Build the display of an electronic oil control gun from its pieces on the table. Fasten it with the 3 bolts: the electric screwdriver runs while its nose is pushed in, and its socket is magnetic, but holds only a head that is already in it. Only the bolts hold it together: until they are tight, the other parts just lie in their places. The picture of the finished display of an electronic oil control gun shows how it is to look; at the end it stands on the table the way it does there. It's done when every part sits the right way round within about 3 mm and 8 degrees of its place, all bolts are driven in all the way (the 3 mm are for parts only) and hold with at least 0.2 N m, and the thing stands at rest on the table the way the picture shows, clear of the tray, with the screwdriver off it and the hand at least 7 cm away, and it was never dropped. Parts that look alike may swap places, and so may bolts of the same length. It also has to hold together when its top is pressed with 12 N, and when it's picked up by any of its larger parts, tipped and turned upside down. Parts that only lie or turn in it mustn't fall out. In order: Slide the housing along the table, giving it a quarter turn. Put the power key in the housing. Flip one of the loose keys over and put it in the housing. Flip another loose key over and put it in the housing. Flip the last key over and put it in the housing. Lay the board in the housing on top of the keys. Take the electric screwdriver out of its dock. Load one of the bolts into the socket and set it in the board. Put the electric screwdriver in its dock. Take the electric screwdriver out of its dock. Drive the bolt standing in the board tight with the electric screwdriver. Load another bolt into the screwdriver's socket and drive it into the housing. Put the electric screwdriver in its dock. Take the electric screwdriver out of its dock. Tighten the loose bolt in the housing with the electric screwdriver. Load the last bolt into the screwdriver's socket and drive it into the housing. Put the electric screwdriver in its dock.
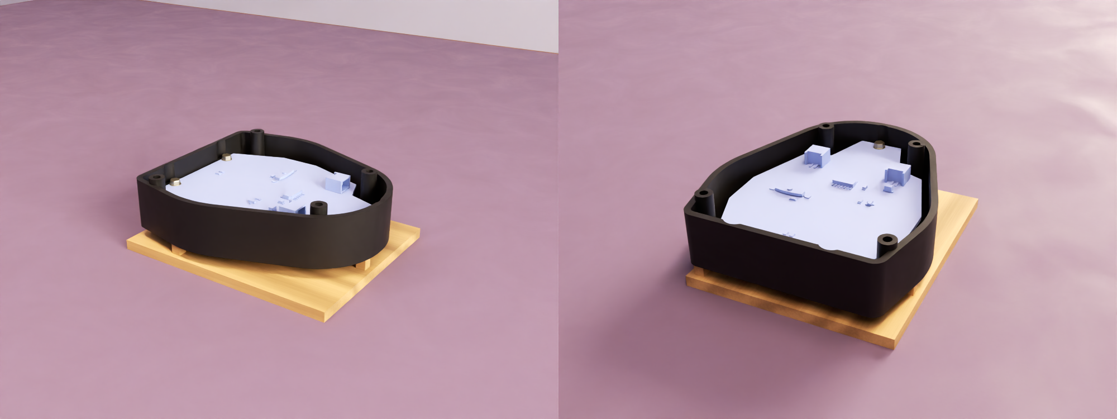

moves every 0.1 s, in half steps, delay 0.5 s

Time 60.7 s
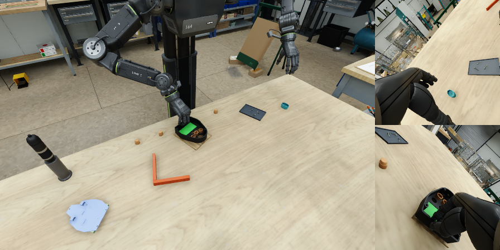C544 R495644404500600500575500433000t513533604i518543606m504544605r489544602l477540592e408578438 L616608461500600500483500599081t513510603i518411604m503410605r489410602l476412586e626542555

R510500503500518500500l500499500
R504500502
hold
Rt505530483
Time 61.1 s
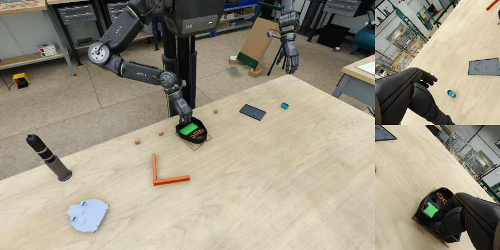C544 R498644405500600500561500421000t512533604i517543606m504544605r489544602l477540592e412586441 L616608461500600500483500599081t513510603i518411604m503410605r489410602l476412586e626542555

hold
hold
hold
hold
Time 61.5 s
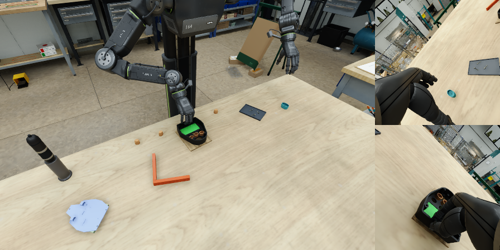C544 R500644405500600500553500415000t512533604i517543606m504544605r489544602l477540592e414589442 L616608461500600500483500599081t513510603i518411604m503410605r489410602l476412586e626542555

Rl499499500
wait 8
Rm500492496
Ri499483492
hold
hold
Rm501493496
hold
hold
Rt503521491i499489495m501495498r501497499
Rt501505498i500497499m500499499r500499500l499500500
Rt500499500i500501500m500501500r500501500l500501500
Rt500499500i500501500m500501500r500501500l500502500
Rt500499500i500502500m500502500r500502500l500503500
Rt500498500i500503500m500503500r500503500l500503500
Rt500494500i500511501m500507500r500507500l500507500
Rt500489500i500515500m500511500r500511500l500517500
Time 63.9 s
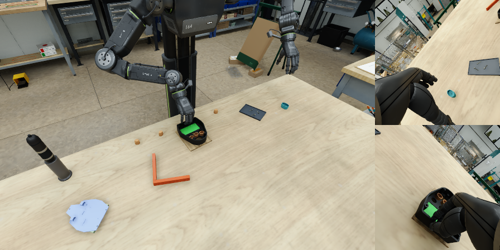C544 R500644405500600500553500415000t513532604i518544606m503545605r489545603l477540592e414589442 L616608461500600500483500599081t513510603i518411604m503410605r489410602l476412586e626542555

Rt500492500i499512499l500515500
Ri500504499l500509500
Rl500503500
hold
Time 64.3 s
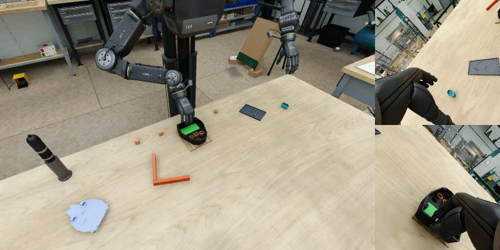C544 R500644405500600500553500415007t512529605i518548606m503549605r490549602l477544592e414589442 L616608461500600500483500599081t513510603i518411604m503410605r489410602l476412586e626542555

R498492500i500499500
R498476502
R500454502
R500430502e494474476
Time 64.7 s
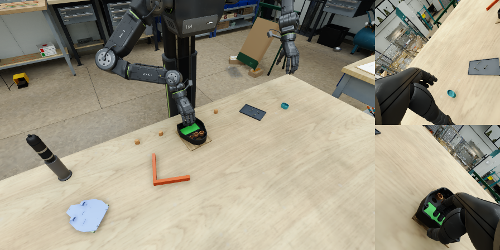C544 R500644405500600500553500415024t512521604i518559605m503558605r489558603l477559592e414589442 L616608461500600499483501599081t513510603i518411604m503410605r489410602l476412586e626542555

R500416500
R500422502
R498438502
R498464502
hold
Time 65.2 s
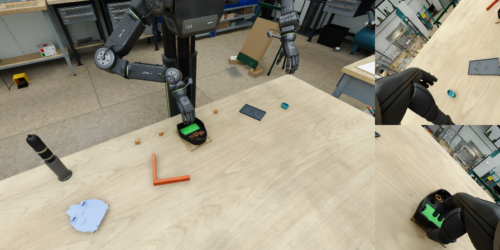C544 R500639405500600500553500415024t512521605i518558605m503558605r489558603l477559592e413587440 L616608461500600500483500599081t513510603i518411604m503410605r489410602l476412586e626542555

hold
hold
hold
hold
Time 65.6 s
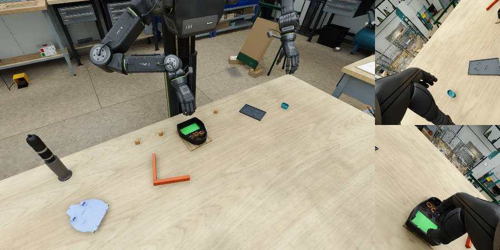C544 R500626405500600500553500415024t512521605i518558605m503558605r489558603l477559592e412582437 L616608461500600500483500599081t513510603i518411604m503410605r489410602l476412586e626542555

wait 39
Li501500500r500506501l500501500
Lm501500500r500528499l501515506
Li502500500r501552479l504541500
Lm502500500r502547457l506552479
Lr500526460l504536462
Lr500504477l501513466
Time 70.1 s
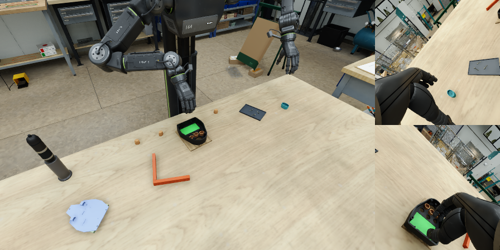C544 R500625405500600500553500415024t512521605i518558605m503558605r489558603l477559592e412582436 L616608461500600500483500599081t513510603i518411604m503410605r489411602l476413586e626542555

Lr501500491l500500483
Ll500500495
Ll501500498
Lr500500499
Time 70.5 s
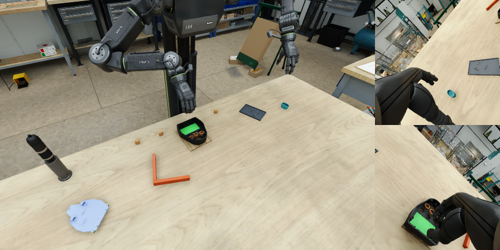C544 R500625405500600500553500415024t512521605i518558605m503558605r489558603l477559592e412582436 L616608461500600499483501599081t513510603i520411604m505410605r491467565l482467568e626542555

hold
L502500500502502498500
L512502499506504494500
L528506494511510489500
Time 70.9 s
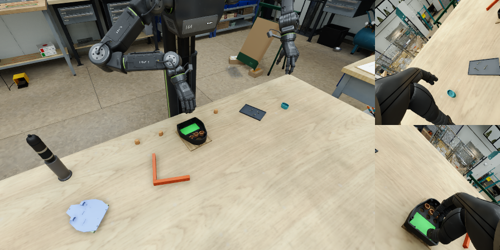C544 R500625405500600500553500415024t512521605i518558605m503558605r489558603l477559592e412582436 L616608461500600500483500599081t513511603i520411604m505410605r492467556l482467551e626542555

L547510487517518483500e510504467
Re500498498 L561514480524528477500
L568516474529538478500e514514441
R498498500e500494502 L564514468533546482500e512522431
L554516463531554488500e509538426
L541516459528560498500e505538420
